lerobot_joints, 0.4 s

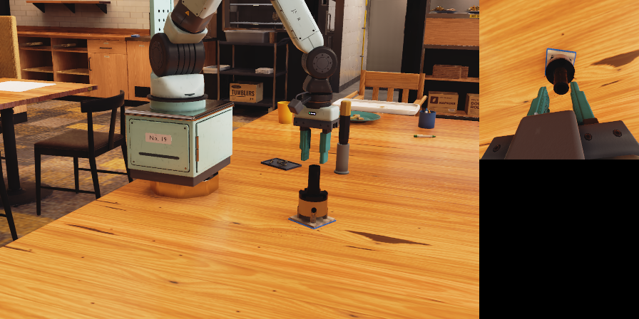R joints 33 38 30 121 -38 31 -57, 399 -91 162, 0 0 -100, 99 -14 0, 37. Camera 705 -1314 498, -36 89 -27, 93 38 1
{"j1.pos": 33.4, "j2.pos": 37.8, "j3.pos": 30.5, "j4.pos": 121.4, "j5.pos": -37.8, "j6.pos": 30.5, "j7.pos": -56.8, "grip.pos": 39}

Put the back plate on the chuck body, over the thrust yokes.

{"j1.pos": 32.0, "j2.pos": 37.2, "j3.pos": 29.1, "j4.pos": 123.2, "j5.pos": -38.9, "j6.pos": 28.7, "j7.pos": -54.9, "grip.pos": 0}
